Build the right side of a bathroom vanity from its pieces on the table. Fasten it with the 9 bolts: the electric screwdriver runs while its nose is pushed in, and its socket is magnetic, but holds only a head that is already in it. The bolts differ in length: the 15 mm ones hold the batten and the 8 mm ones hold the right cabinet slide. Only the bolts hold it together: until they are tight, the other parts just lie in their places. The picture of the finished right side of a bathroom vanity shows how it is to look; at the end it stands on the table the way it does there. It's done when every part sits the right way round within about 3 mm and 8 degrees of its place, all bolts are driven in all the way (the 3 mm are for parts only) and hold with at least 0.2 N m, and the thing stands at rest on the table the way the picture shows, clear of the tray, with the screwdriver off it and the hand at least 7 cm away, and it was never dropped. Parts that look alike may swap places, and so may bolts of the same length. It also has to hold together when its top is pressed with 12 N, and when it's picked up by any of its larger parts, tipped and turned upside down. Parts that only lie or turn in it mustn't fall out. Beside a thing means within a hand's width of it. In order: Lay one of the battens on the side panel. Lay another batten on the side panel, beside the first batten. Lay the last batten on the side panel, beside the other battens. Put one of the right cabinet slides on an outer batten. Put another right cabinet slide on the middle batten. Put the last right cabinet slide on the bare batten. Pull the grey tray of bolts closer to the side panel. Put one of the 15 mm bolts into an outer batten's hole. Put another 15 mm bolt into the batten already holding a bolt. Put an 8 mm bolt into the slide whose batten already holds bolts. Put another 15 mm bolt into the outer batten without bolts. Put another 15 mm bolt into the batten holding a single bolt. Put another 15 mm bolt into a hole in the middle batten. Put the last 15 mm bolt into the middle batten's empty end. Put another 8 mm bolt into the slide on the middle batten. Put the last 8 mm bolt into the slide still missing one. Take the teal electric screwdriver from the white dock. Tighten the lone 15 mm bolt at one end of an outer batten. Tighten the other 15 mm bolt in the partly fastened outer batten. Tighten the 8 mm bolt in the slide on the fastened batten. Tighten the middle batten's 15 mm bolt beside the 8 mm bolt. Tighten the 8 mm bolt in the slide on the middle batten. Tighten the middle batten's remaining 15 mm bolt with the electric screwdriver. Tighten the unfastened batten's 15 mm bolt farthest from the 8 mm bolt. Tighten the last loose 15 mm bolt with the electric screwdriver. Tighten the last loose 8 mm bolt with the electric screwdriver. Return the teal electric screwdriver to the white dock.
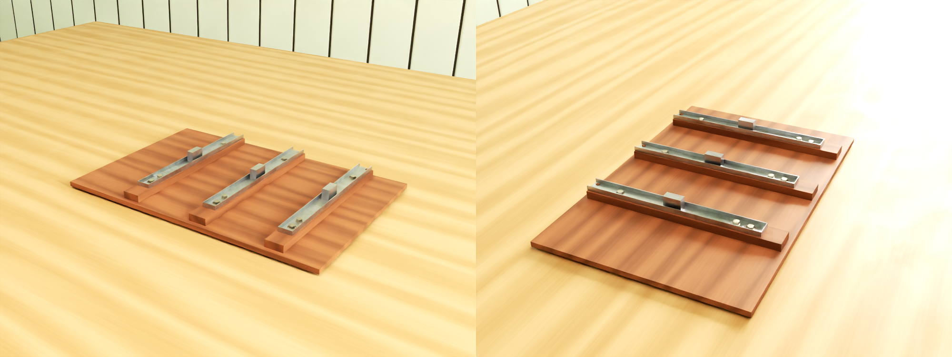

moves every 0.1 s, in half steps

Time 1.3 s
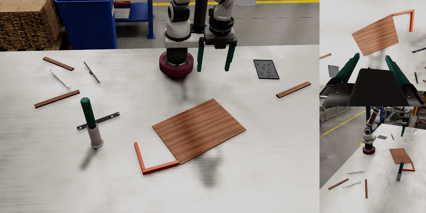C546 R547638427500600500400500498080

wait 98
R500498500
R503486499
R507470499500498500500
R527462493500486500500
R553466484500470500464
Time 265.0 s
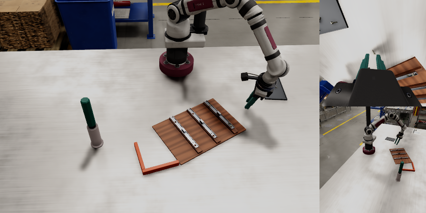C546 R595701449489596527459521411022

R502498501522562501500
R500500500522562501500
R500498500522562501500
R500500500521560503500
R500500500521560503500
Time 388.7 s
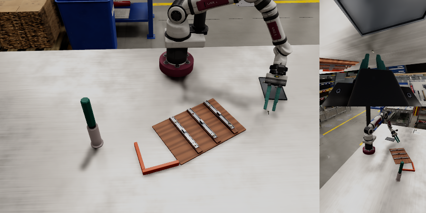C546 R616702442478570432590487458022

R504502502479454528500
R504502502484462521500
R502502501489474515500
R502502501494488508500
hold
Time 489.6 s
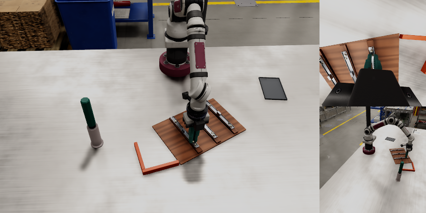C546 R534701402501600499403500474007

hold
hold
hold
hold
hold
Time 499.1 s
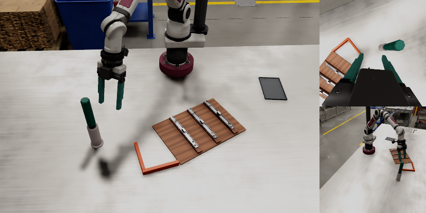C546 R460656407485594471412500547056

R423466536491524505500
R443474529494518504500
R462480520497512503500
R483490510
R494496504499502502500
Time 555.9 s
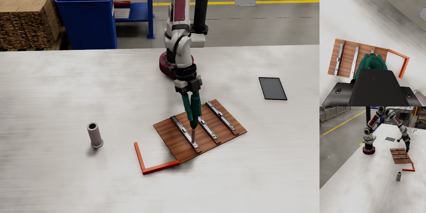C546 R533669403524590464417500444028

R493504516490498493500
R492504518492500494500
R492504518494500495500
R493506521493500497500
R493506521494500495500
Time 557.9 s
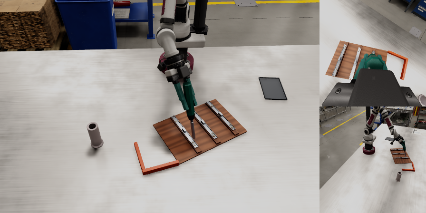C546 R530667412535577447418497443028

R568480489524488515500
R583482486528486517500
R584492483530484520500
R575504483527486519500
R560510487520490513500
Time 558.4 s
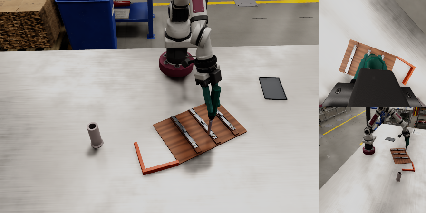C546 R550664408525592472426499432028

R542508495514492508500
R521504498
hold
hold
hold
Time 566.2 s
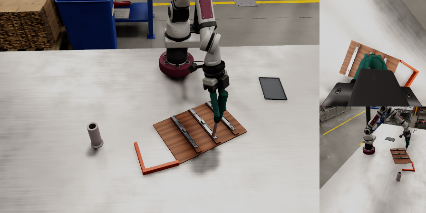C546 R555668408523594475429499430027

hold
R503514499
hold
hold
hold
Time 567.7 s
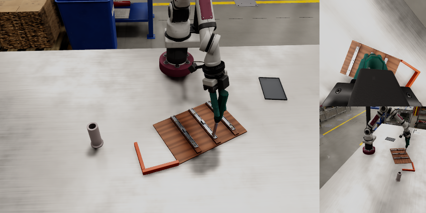C546 R556669408525594477429502430028

R502516501
hold
hold
hold
R505518504
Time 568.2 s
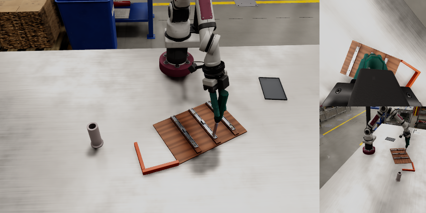C546 R556669408525594476429502430028

hold
hold
hold
hold
hold
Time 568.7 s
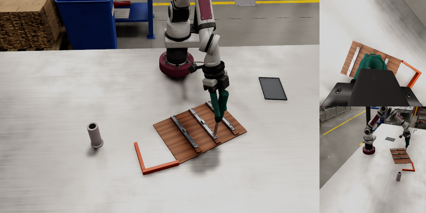C546 R556669408527593476429502430028

hold
hold
hold
hold
hold
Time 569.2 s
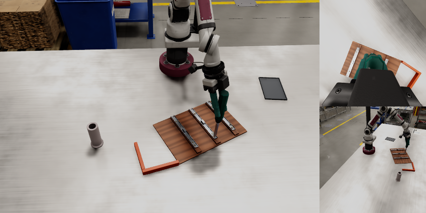C546 R556669407526593474429501430028

hold
hold
R505516504
hold
hold
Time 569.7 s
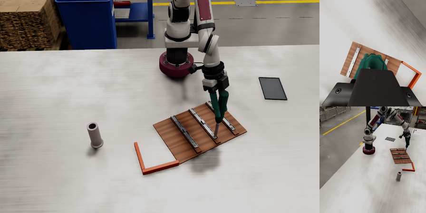C546 R556669407526593474429501430028

hold
hold
hold
R500512500
R496510500
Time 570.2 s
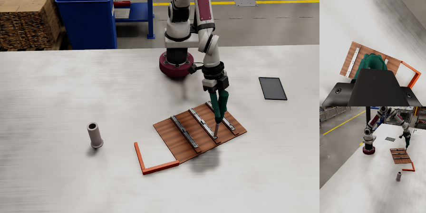C546 R556669407526593474429500430027

R498506505
R502502505
hold
hold
R498508504
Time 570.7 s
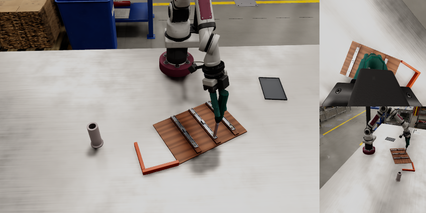C546 R556669408526593475429501430028

R498510504
R499512502
R500512500
R500510500
R501510503
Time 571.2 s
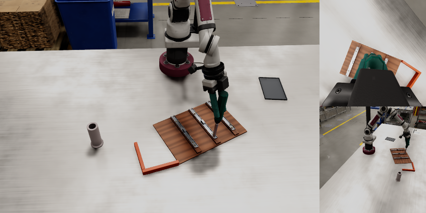C546 R555670408525594476429501430028

hold
hold
R500508500
hold
hold
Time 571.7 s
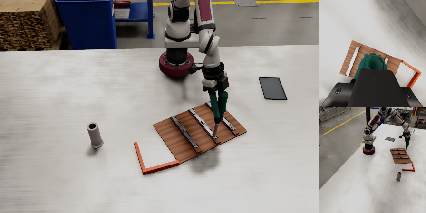C546 R556670408525594476429501430028

hold
hold
hold
hold
hold
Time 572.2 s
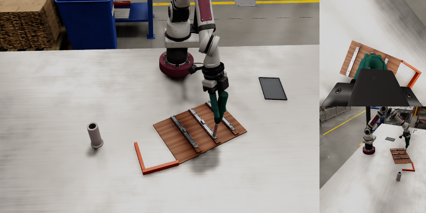C546 R556670408525594476429501430028

hold
hold
hold
hold
hold
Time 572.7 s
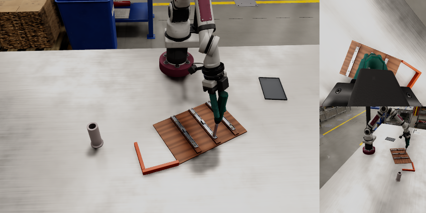C546 R556670408525594476429501430028

hold
hold
hold
hold
hold
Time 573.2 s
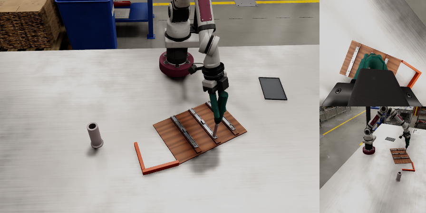C546 R556670408525594476429501430028

hold
hold
hold
hold
hold
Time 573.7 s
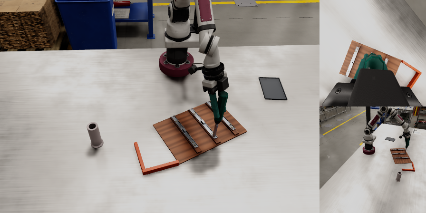C546 R556670408525594476429501430028

hold
hold
hold
hold
hold
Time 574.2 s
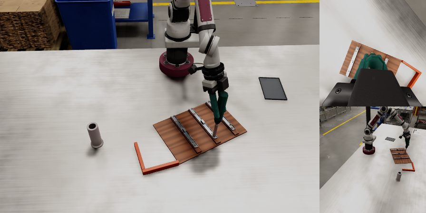C546 R556670408525594476429501430028

hold
hold
hold
hold
hold
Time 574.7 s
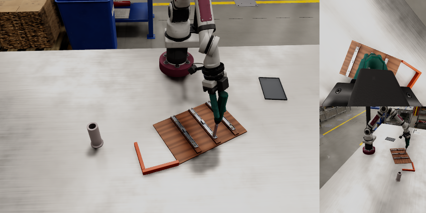C546 R556670408525594476429501430028

hold
hold
hold
hold
hold
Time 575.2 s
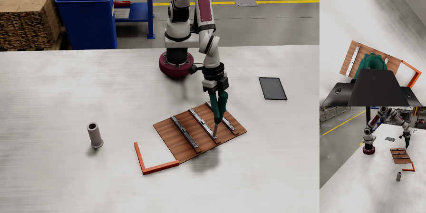C546 R556670408525594476429501430028

hold
hold
hold
hold
hold
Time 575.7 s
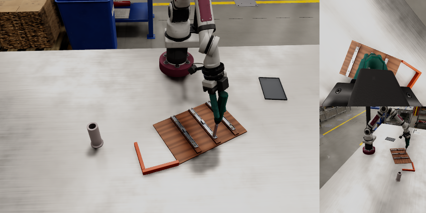C546 R556670408525594476429501430028

hold
hold
hold
hold
hold
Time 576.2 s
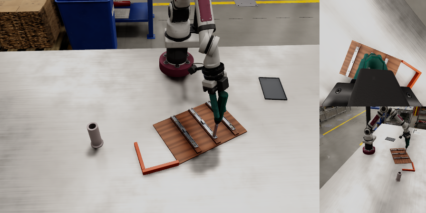C546 R556670408525594476429501430028

hold
hold
hold
hold
hold
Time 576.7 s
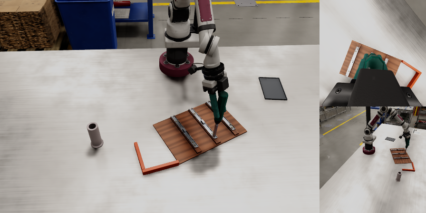C546 R556670408525594476429501430028

hold
hold
hold
hold
hold
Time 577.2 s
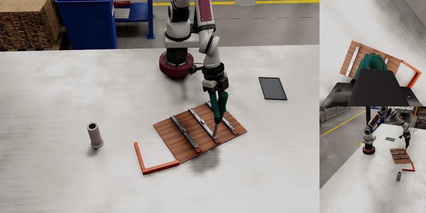C546 R556670408525594476429501430028

hold
hold
hold
hold
hold
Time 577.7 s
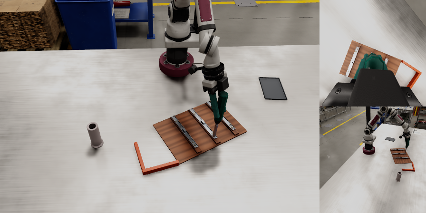C546 R556670408525594476429501430028

hold
hold
hold
hold
hold
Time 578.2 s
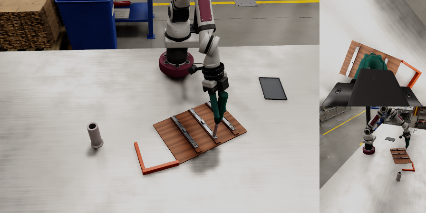C546 R556670408525594476429501430028

hold
hold
hold
hold
hold
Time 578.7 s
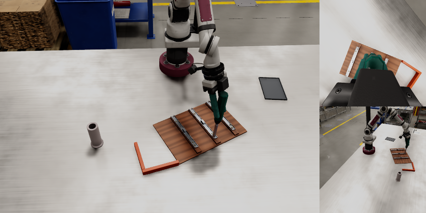C546 R556670408525594476429501430028

hold
hold
hold
hold
hold
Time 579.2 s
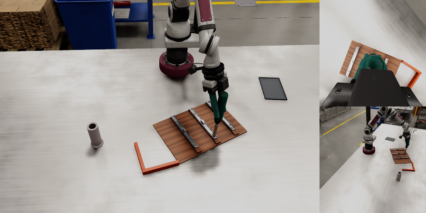C546 R556670408525594476429501430028

hold
hold
hold
hold
R499502502
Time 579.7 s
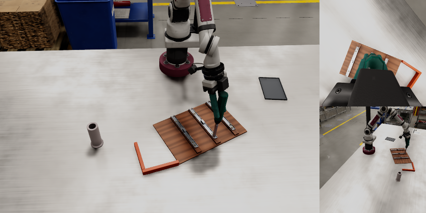C546 R556670408525594476429501430028

R499500502
R500498500
R502496501
hold
R500494500
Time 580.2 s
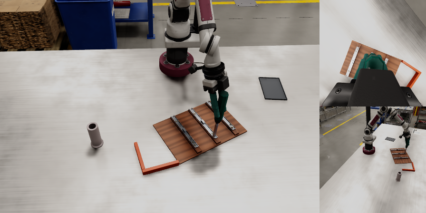C546 R556670408525594476429501430028

hold
hold
hold
hold
hold
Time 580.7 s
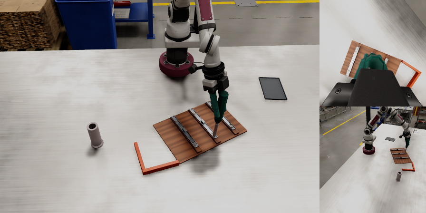C546 R556670408525594476429501430028

hold
hold
hold
hold
hold
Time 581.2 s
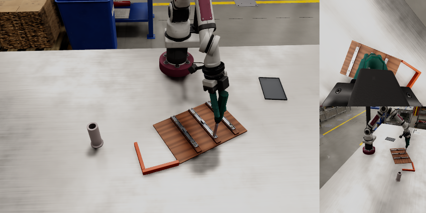C546 R556670408525594476429501430028

hold
hold
hold
hold
hold
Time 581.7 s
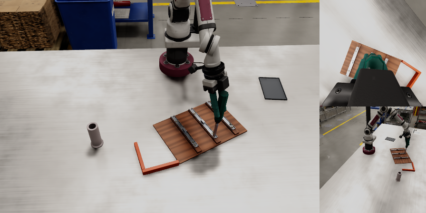C546 R556670408525594476429501430028

hold
hold
hold
hold
hold
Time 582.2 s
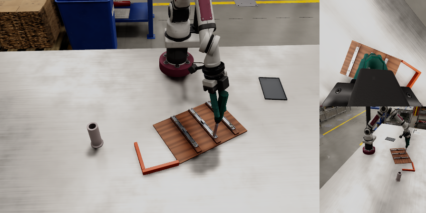C546 R556670408525594476429501430028

hold
hold
hold
hold
hold
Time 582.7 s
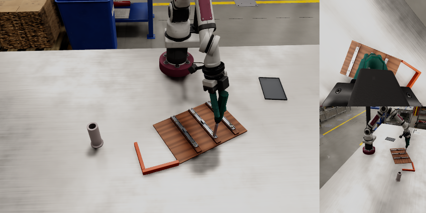C546 R556670408525594476429501430028

hold
hold
hold
hold
hold
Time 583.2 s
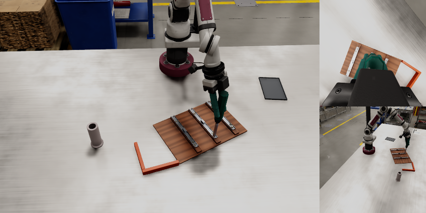C546 R556670408525594476429501430028

hold
hold
hold
hold
hold
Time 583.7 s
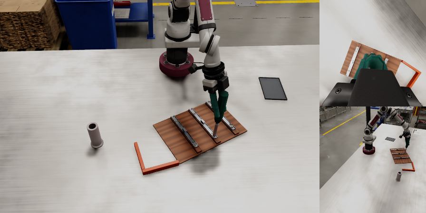C546 R556670408525594476429501430028

hold
hold
hold
hold
hold
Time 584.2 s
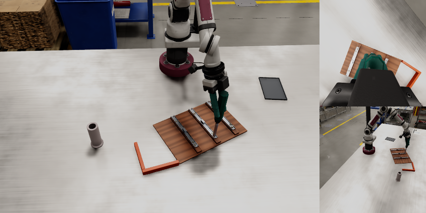C546 R556670408525594476429501430028

hold
hold
hold
hold
hold
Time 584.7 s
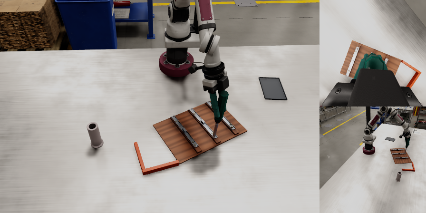C546 R556670408525594476429501430028

hold
hold
hold
hold
hold
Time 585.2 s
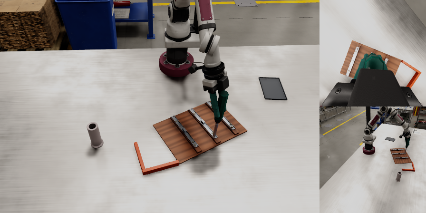C546 R556670408525594476429501430028

hold
hold
hold
hold
hold
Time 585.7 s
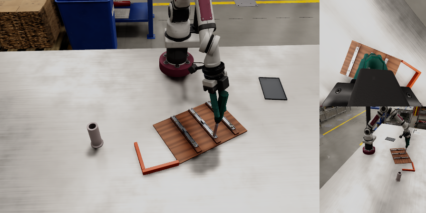C546 R556670408525594476429501430028

hold
hold
hold
hold
hold
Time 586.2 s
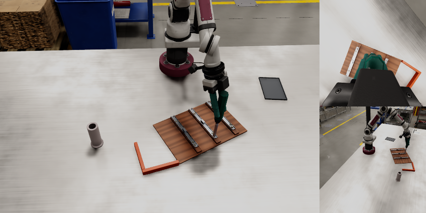C546 R556670408525594476429501430028

hold
hold
hold
hold
hold
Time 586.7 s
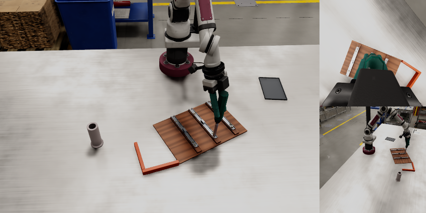C546 R556670408525594476429501430028

hold
hold
hold
hold
hold
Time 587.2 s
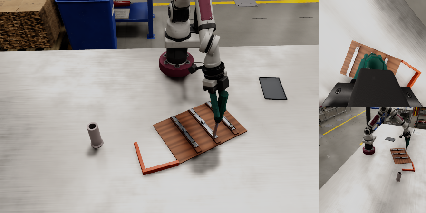C546 R556670408525594476429501430028

hold
hold
hold
hold
hold
